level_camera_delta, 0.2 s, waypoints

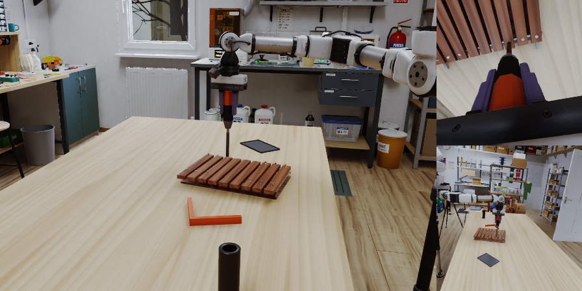R 38 288 1341, 0 100 -1, -93 0 38, 31. Base. Camera 494, 0 29 96, 100 -1 0

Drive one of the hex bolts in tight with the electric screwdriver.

R498499499500500500469
